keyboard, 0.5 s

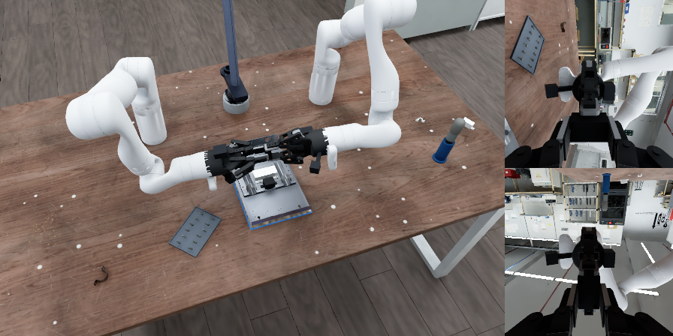R 29 875 744, 98 -17 12, -12 0 99, 23. L 72 868 748, -98 17 -12, -16 -99 -3, 38. Camera 1096, 1 78 62, 100 -1 0

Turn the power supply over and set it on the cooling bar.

R> a2 z15 L> x10
